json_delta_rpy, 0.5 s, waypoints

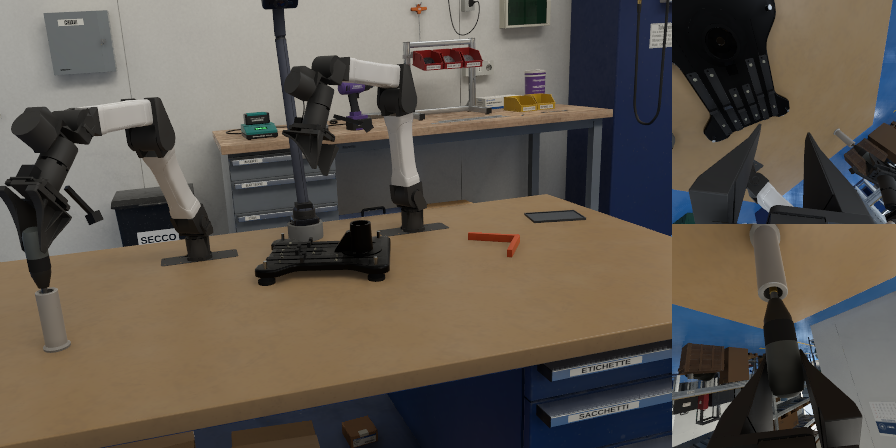R 516 -581 959, 62 -38 -68, 52 85 0, 37. L 287 -4 1006, 29 -36 -89, 68 -58 46, 54. Camera 1686 -300 1251, -94 22 -26, 24 97 -6

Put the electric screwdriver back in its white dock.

{"right": {"position": {"x": -0.1, "y": -0.2, "z": -9.8}, "rotation": {"roll": -0.7, "pitch": -1.2, "yaw": 0.0}, "grip": 0.36}}
